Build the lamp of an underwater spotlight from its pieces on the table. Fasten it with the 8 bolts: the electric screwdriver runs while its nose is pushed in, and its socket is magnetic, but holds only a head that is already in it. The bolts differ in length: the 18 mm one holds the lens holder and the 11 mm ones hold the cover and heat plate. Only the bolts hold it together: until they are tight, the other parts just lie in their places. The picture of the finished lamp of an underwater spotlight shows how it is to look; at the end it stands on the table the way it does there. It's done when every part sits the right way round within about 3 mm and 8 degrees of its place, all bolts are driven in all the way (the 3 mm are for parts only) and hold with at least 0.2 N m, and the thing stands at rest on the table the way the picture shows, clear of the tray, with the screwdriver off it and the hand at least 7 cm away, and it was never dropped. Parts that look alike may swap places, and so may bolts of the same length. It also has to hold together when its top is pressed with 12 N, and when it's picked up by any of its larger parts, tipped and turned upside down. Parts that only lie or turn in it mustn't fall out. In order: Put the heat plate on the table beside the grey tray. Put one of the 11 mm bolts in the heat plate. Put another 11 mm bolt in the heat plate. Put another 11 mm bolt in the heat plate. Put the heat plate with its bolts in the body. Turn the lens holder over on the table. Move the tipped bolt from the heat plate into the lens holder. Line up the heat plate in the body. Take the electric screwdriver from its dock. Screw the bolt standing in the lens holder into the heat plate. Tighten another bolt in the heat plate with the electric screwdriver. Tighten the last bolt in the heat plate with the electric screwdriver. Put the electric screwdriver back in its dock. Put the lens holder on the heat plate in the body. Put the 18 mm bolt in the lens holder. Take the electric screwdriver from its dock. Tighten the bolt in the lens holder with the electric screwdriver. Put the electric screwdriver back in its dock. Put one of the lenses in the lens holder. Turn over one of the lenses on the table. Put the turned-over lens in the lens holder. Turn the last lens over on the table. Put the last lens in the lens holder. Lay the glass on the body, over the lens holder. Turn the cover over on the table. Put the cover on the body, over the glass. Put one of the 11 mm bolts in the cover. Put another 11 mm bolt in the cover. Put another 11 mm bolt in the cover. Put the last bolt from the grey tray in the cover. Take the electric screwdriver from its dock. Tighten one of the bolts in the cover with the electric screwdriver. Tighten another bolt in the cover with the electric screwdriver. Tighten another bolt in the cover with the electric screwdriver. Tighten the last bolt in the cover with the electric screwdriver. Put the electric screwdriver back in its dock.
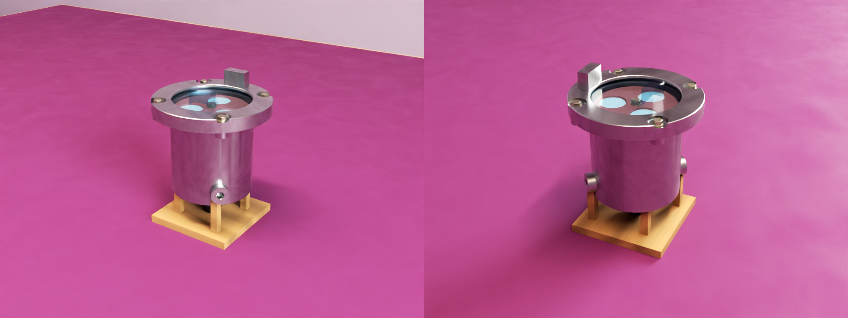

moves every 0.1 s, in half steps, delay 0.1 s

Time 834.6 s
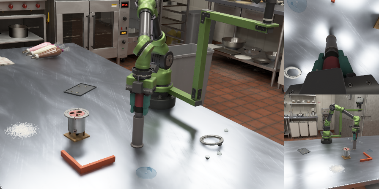C522 R503633545499600500406499534036e505544616

hold
hold
R500498500
R500492500
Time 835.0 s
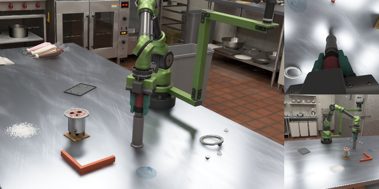C522 R503633545499600500406499534036e505544616

R500482500
R500466500
R498450501
R498436501
